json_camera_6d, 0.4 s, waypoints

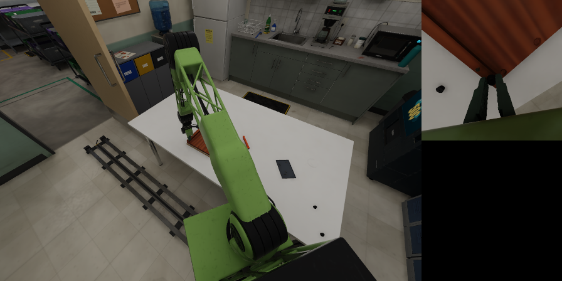R -171 -11 1206, 0 65 76, 41 69 -59, 17. Base. Head -19 50. Camera 964, 0 -64 -77
{"arm": {"position": [-0.171, -0.011, 1.206], "rotation": [0.912, -0.315, 0.263, 0.410, 0.695, -0.591], "gripper": 0.017}, "base": [0.000, 0.000, 0.000], "head": [-0.335, 0.872]}

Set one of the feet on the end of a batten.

{"arm": {"position": [-0.171, -0.011, 1.205], "rotation": [0.912, -0.315, 0.263, 0.410, 0.695, -0.591], "gripper": 0.028}, "base": [0.000, 0.000, 0.000], "head": [-0.333, 0.872]}
